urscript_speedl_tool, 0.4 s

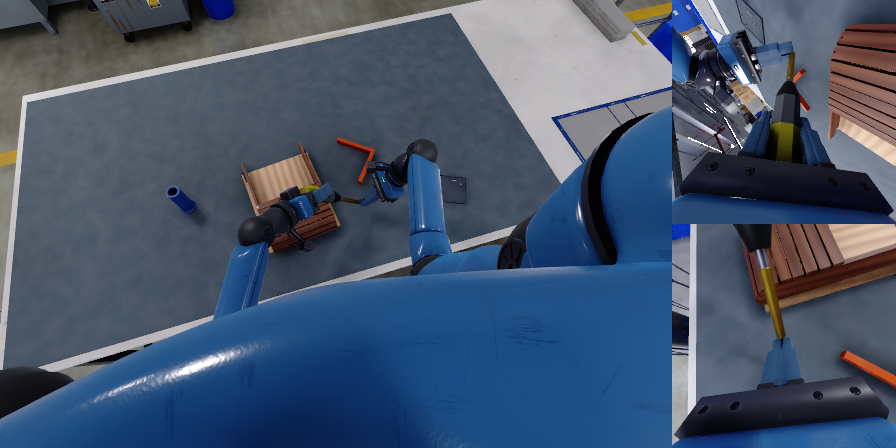R 86 818 396, -55 81 -17, -29 1 96, 2. L -39 702 368, 55 47 69, -74 66 14, 38. Base. Camera 880, 0 93 37, 100 0 0

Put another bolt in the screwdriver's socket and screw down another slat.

speedl(in_tool([0.000, 0.002, 0.002, 0.00, -0.01, 0.00]), a=5) # right
rq_move(209) # right
speedl(in_tool([0.000, 0.000, 0.000, 0.00, 0.00, 0.00]), a=5) # left
rq_move(179) # left
set_base([0.000, 0.000, 0.000])
